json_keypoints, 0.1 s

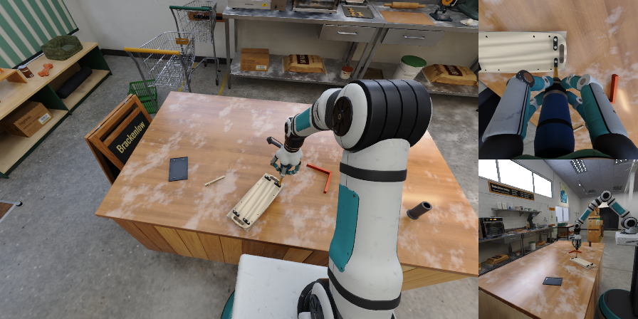R 575 80 159, 3 0 -100, 7 -100 1, 26, tips 0 -27 146, 20 -8 146, 10 14 145, -13 15 146, -24 -8 146. Base. Camera 17 198 900, 61 9 -78, 15 -99 0
{"arm": {"points": [571.1, 80.0, 278.5, 573.4, 102.7, 158.5, 576.8, 56.5, 158.7], "thumb": [0.0, -26.7, 145.7], "index": [19.7, -7.7, 145.8], "middle": [9.8, 14.2, 144.9], "ring": [-13.0, 14.5, 146.3], "little": [-24.4, -8.5, 146.2]}, "base": [0.0, 0.0, 0.000]}

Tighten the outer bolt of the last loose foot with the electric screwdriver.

{"arm": {"points": [571.3, 79.5, 273.6, 574.0, 95.2, 153.6, 576.3, 63.6, 153.7], "thumb": [1.0, 4.0, 125.9], "index": [-20.2, 3.5, 112.8], "middle": [-11.6, -14.6, 116.9], "ring": [9.9, -18.5, 113.3], "little": [18.1, 1.9, 112.1]}}
